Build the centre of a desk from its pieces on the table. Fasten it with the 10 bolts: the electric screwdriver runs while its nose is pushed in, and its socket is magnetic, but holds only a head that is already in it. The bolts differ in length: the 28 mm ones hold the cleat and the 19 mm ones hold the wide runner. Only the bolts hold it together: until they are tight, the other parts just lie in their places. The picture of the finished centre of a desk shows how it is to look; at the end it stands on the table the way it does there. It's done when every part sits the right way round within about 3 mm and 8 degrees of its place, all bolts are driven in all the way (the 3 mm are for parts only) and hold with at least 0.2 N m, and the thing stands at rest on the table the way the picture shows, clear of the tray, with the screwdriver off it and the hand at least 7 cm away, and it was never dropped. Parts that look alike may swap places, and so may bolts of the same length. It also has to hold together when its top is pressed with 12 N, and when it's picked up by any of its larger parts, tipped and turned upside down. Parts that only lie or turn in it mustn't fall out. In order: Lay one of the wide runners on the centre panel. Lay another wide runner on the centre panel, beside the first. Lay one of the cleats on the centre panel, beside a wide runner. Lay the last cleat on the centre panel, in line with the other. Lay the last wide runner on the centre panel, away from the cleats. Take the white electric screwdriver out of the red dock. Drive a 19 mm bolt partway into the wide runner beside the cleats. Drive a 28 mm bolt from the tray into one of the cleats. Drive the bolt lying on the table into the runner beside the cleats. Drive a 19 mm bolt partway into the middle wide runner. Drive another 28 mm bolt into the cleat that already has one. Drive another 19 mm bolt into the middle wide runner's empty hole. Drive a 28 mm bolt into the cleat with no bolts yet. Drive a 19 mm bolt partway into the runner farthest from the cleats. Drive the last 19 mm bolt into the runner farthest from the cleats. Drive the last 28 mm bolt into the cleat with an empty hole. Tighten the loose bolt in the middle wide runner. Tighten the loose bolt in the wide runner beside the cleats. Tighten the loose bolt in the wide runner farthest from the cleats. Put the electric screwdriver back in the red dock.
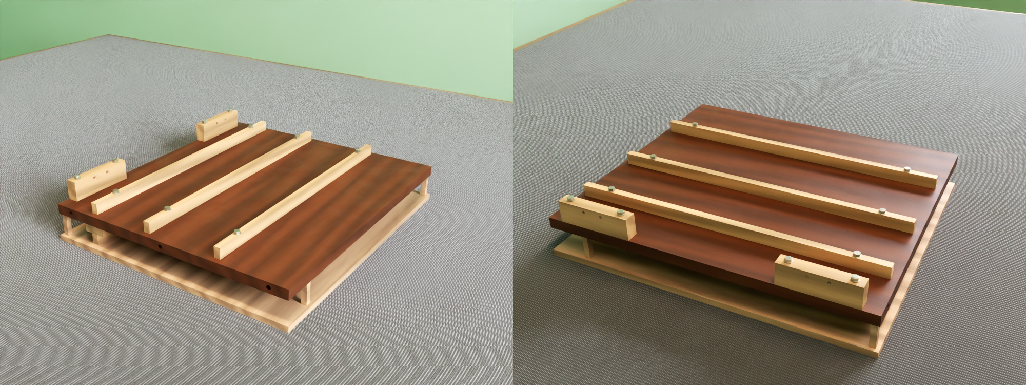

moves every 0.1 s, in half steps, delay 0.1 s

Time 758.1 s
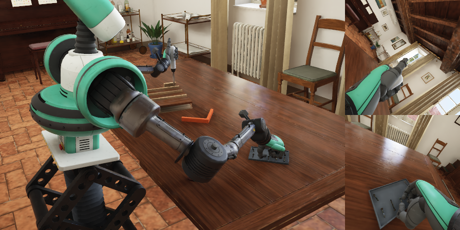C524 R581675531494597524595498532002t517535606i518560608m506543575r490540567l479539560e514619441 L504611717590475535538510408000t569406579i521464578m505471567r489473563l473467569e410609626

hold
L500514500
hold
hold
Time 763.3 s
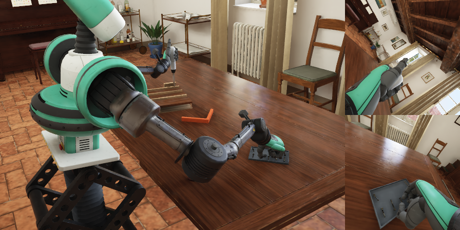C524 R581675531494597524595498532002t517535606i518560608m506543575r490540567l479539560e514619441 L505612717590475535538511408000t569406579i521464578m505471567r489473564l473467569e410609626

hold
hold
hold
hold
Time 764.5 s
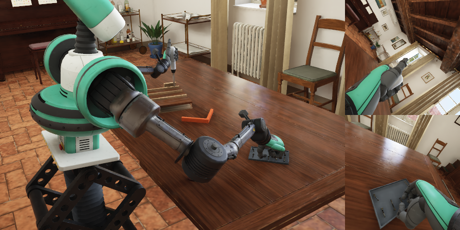C524 R581675531494597524595498532002t517535606i518560608m506543575r490540567l479539560e514619441 L505612717590475535538511408000t569406579i521464578m505471567r489473564l473467569e410609626

hold
hold
hold
hold
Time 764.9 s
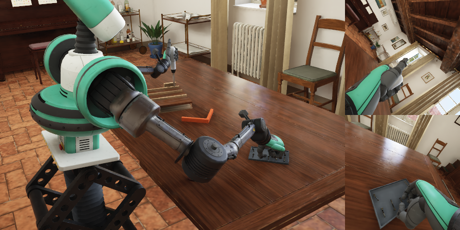C524 R581675531494597524595498532002t517535606i518560608m506543575r490540567l479539560e514619441 L505612717590475535538511408000t569406579i521464578m505471567r489473564l473467569e410609626

hold
R503502503
R506504502
R508506503
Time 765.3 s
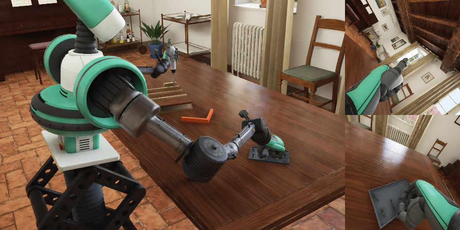C524 R581675531494597524595498532002t517535606i518560608m506543575r490540567l479539560e514619441 L505612717590475535538511408000t569406579i521464578m505471567r489473564l473467569e410609626

R505506504
R503508503
R502510501
R502510501
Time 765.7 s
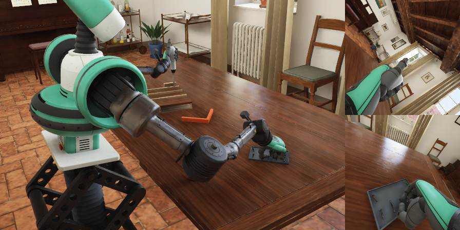C524 R582676531494597524595498532002t517535606i518560608m506543575r490540567l479539560e514619442 L505612717590475535538511408000t569406579i521464578m505471567r489473564l473467569e410609626

R501508503
hold
hold
hold
hold
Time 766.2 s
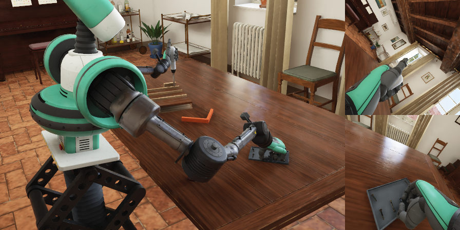C524 R582678531494597524595498532002t518535606i518560608m506543575r490540567l479539560e514620443 L505612717590475535538511408000t569406579i521464578m505471567r489473564l473467569e410609626

Rt500499500
hold
R499504502
R499506502
Rt500499501
R498508499
R501500503
R501500503
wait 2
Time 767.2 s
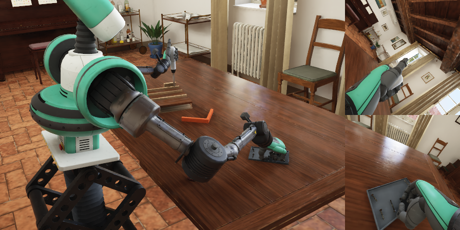C524 R582678531494597524595498532002t518534606i518560608m506543575r490540567l479539560e514620443 L505612717590475535538511408000t569406579i521464578m505471567r489473564l473467569e410609626

hold
Rt499499501
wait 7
R500504500
hold
R500506500
Rt499499500i500499500
Rt500501499i500498499m500500499r500500499l500500499
R501508503t500507497i501493497m500500497r500500497l500500498
Rt501512494i502489494m500500497l501500497
Rt501512494i502489494m500500497r500500497
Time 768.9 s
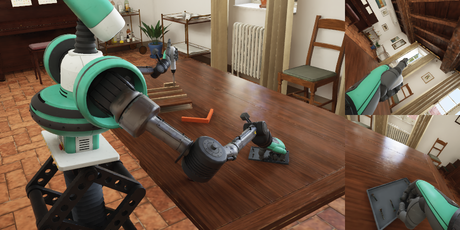C524 R582678531494597524595498532000t518536605i519557607m506543573r490540565l478539559e514620443 L504612717590474535538510408000t569406579i521464578m505471567r489473564l473467569e410609626

R500506500t501511494i502491495m500500497r500500497l501501497
Rt501512494i502490494m500500497r500500497
R502506501t501513493i502488493m500500497r500500497l500500498
Rt501514492m500500497r500500497l500500498
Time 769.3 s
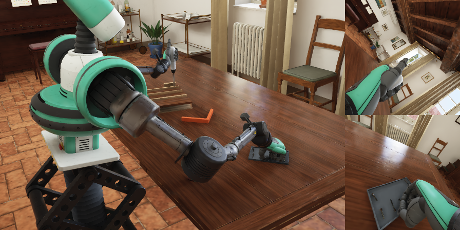C524 R582678531494597524595498532000t518540604i519554606m507544569r490540561l479540556e514620443 L504612717590474535538511408000t569406579i521464578m505471567r489473564l473467569e410609626

Ri502487492m500500497l500500498
R501508503m500500497r500501497l500501498
Rm500500497l500501498
Rm500501498
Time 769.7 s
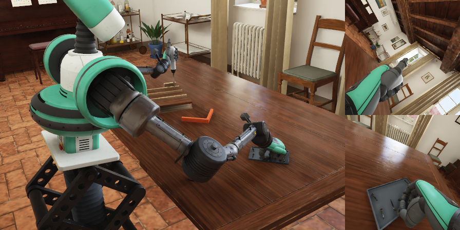C524 R582678531494597524595498532000t518541605i520553607m507544565r490540558l479540553e514620443 L504612717590474535538510408000t569406579i521464578m505471567r489473564l473467569e410609626

Rr499501499l500501499
Rm500501499l500501499
Rr500501499e471544515
Rr500502499
